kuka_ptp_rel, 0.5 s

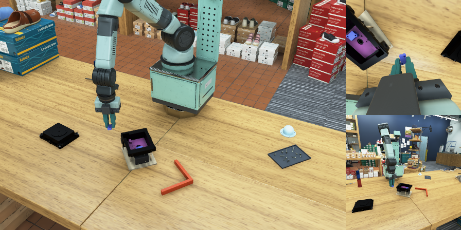R joints 28 43 18 117 -31 25 -12, 415 -125 119, 0 0 -100, 44 -90 0, 16. Camera 1320 669 973, -72 -40 -57, -48 88 0

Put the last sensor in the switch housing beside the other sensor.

PTP_REL {A1 -11.57, A2 1.32, A3 1.93, A4 -1.02, A5 -4.03, A6 1.10, A7 -1.12}
GRIP(0.0)
